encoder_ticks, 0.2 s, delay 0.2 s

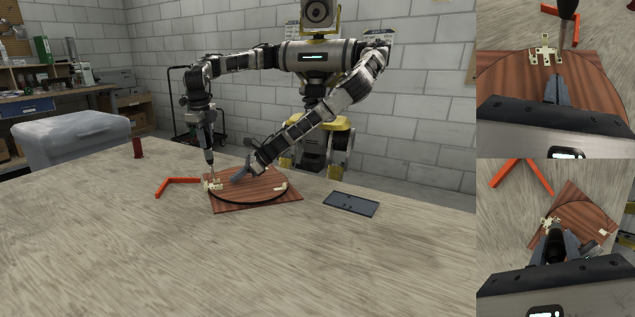R joints 84 30 -88 60 -89 93 -60, 545 -222 180, -13 2 -99, -99 -1 13, 30. L joints 77 -2 -129 67 -13 -8 -70, 493 -153 34, 36 -70 -61, -90 -44 -2, 2. Torso joints 434. Base. Camera 1280 328 481, -80 -47 -37, -49 87 -4
3006,2386,1049,2728,1033,3108,1362,30,2920,2026,580,2806,1904,1962,1248,2,434,0,0,2048

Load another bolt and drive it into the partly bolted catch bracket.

3008,2372,1046,2695,1025,3105,1345,20,2905,2005,555,2771,1918,1986,1254,0,433,0,0,2048
